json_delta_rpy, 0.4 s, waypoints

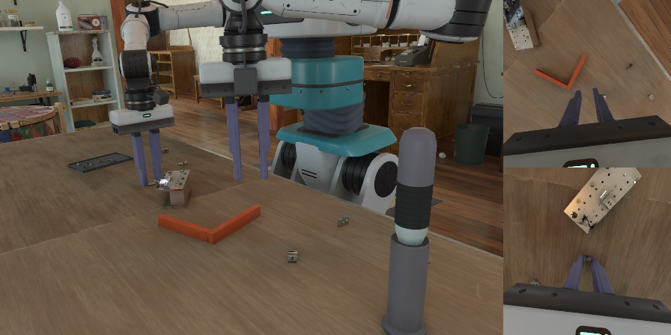R 484 -56 12, 0 0 -100, 100 0 0, 23. L 470 327 120, 0 0 -100, -81 58 0, 29. Base. Camera 829 835 323, -55 -78 -30, -81 59 -5

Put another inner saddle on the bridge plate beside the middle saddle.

{"right": {"position": {"x": -0.3, "y": 40.1, "z": 64.5}, "rotation": {"roll": -0.1, "pitch": 0.3, "yaw": -16.6}, "grip": 0.00}, "left": {"position": {"x": 0.2, "y": 0.0, "z": -0.1}}, "base": {"forward": -0.1, "left": 0.0, "turn_left": 0.0}}
